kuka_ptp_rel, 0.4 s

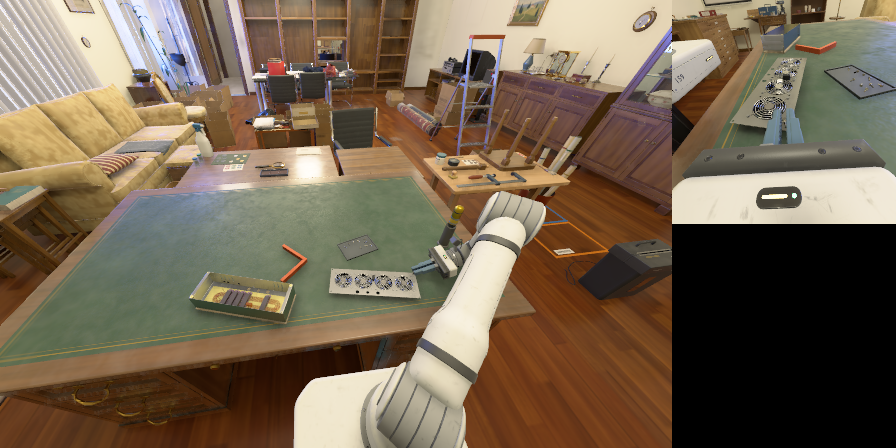R joints 45 60 89 39 97 20, 463 -208 46, -6 95 -30, 100 7 1, 6. Torso joints 430. Base. Camera 7 140 709, 74 -9 -66, -12 -99 0

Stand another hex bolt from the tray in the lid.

PTP_REL {A1 -0.08, A2 0.41, A3 -0.41, A4 0.07, A5 -0.03, A6 0.03}
